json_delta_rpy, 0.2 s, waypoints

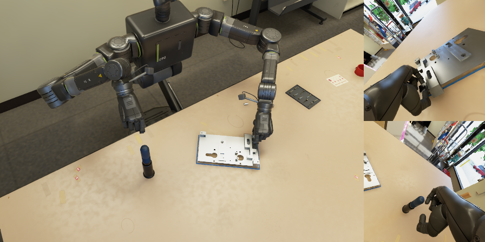R 437 -334 236, 1 0 -100, 98 -17 1, 16, tips 17 25 106, 17 69 108, 6 43 74, -10 40 66, -21 39 60. L 612 122 21, 1 -8 -100, -80 59 -5, 6, tips 18 -32 107, 19 -60 108, 6 -45 63, -10 -43 56, -22 -41 51. Base. Camera 1074 -558 1057, -54 35 -77, 54 84 0

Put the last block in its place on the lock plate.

{"right": {"position": {"x": -0.1, "y": 0.0, "z": 0.0}, "thumb": {"thumb_x": 0.0, "thumb_y": 0.1, "thumb_z": 0.0}, "index": {"index_x": -0.3, "index_y": 0.6, "index_z": -0.3}, "middle": {"middle_x": -0.2, "middle_y": 0.1, "middle_z": -0.3}, "ring": {"ring_x": -0.1, "ring_y": 0.3, "ring_z": -0.7}, "little": {"little_x": 0.2, "little_y": 0.2, "little_z": -0.4}}, "left": {"position": {"x": 0.6, "y": 0.3, "z": -1.7}, "rotation": {"roll": 0.1, "pitch": 0.0, "yaw": 0.0}, "grip": 0.00, "thumb": {"thumb_x": 0.8, "thumb_y": -5.7, "thumb_z": -3.3}, "index": {"index_x": 1.3, "index_y": 9.0, "index_z": -4.7}, "middle": {"middle_x": 0.0, "middle_y": 0.2, "middle_z": 0.1}, "ring": {"ring_x": -0.2, "ring_y": -0.3, "ring_z": -0.1}, "little": {"little_x": 0.4, "little_y": 0.0, "little_z": -0.1}}}
